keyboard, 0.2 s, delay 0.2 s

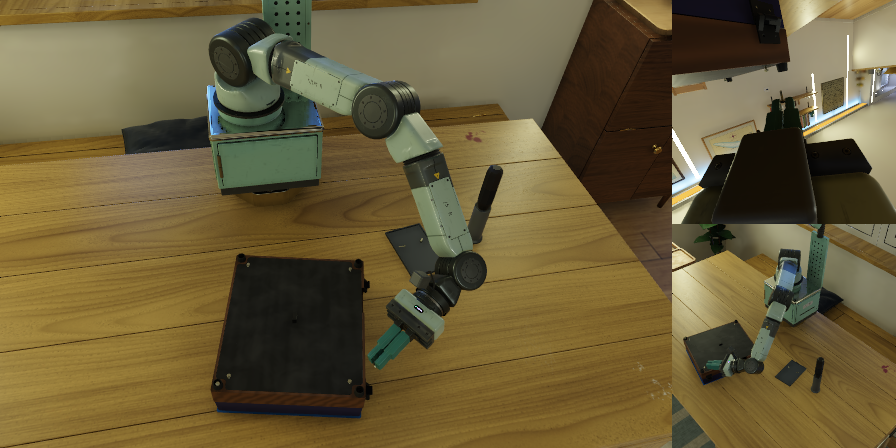R 111 824 456, -69 28 -67, 70 1 -72, 6. Camera 973, 3 73 68, 100 -5 0

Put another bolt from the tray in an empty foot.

> a5 f12 s5 k1 j1 x6
